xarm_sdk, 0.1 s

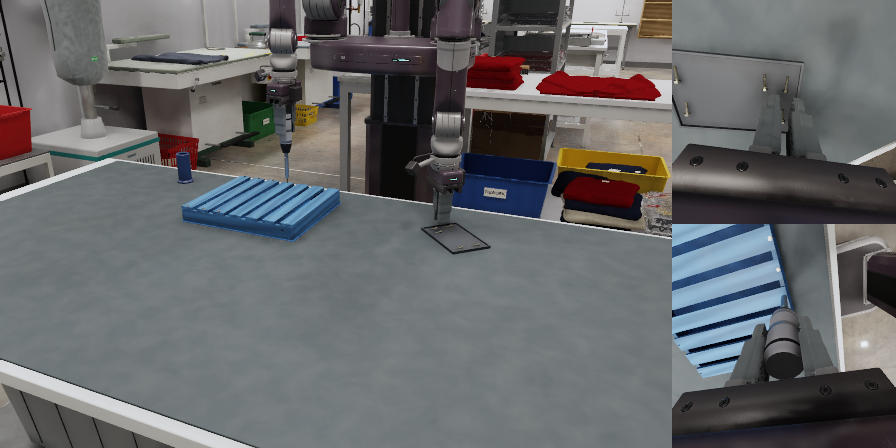R 308 -195 191, -1 -1 -100, -100 9 0, 33. L 378 254 35, -1 0 -100, -79 -61 0, 12. Base. Camera 1628 515 532, -85 -36 -38, -39 92 0
right.set_servo_cartesian([307.8, -195.3, 191.4, 179.7, -0.9, -95.2])
right.set_gripper_position(299)
left.set_servo_cartesian([378.4, 253.6, 35.2, 179.8, 0.3, -52.4])
left.set_gripper_position(112)
base.move(0.0, 0.0, 0.0)

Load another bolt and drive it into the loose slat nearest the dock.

right.set_servo_cartesian([304.9, -195.8, 191.8, 179.6, -0.8, -95.2])
right.set_gripper_position(0)
